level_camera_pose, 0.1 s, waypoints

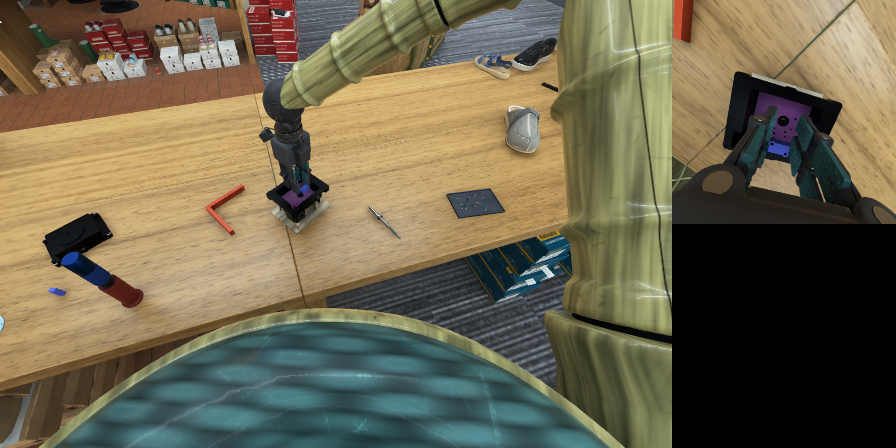R -107 546 545, 0 100 0, 68 0 74, 27. Base. Camera 661, 0 81 59, 100 0 0
R473636386500600500568500574027 B500500500

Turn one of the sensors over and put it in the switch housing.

R473643386500600500567500574016
